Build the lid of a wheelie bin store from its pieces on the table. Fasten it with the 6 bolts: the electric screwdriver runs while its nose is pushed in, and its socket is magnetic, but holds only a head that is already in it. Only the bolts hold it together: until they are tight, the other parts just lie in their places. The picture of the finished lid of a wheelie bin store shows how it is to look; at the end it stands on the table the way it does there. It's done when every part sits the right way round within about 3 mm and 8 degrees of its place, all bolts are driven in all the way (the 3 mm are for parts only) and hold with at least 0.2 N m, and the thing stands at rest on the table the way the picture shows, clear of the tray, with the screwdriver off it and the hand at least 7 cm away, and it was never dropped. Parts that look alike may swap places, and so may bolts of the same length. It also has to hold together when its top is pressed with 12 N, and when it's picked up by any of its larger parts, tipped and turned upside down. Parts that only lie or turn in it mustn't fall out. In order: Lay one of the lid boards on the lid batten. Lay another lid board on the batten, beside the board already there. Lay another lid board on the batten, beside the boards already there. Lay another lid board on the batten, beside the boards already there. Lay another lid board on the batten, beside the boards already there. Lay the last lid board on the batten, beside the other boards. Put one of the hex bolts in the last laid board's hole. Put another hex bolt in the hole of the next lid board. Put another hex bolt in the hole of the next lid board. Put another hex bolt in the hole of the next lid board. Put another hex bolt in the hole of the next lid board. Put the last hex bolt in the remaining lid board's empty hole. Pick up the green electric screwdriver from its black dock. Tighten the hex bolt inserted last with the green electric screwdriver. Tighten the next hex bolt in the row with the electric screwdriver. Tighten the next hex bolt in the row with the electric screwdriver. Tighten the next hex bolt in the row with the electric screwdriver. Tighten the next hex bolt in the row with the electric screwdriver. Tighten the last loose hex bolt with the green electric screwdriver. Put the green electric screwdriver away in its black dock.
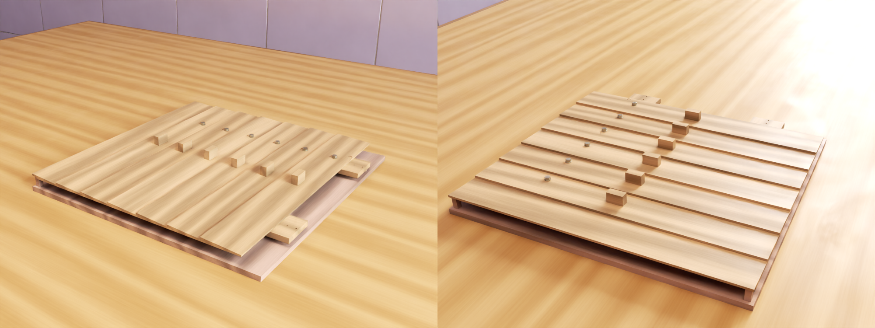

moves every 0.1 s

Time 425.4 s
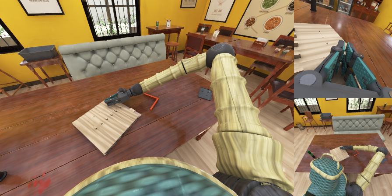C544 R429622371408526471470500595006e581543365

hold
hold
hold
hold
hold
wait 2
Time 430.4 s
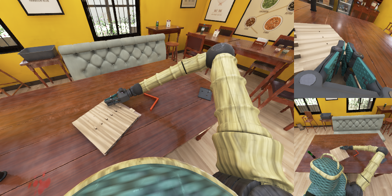C544 R429622371408526471470500595006e581543365

hold
hold
hold
hold
hold
hold
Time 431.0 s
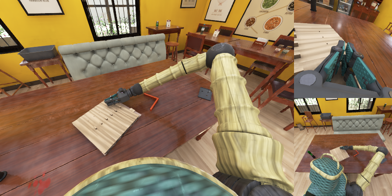C544 R429622371408526471470500595006e581543365

hold
hold
hold
hold
hold
hold
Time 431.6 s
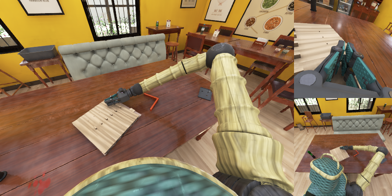C544 R429622371408526471470500595006e581543365

hold
hold
hold
hold
hold
hold
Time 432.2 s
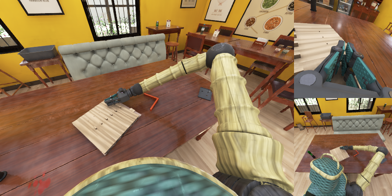C544 R429622371408526471470500595006e581543365

hold
hold
hold
hold
hold
hold
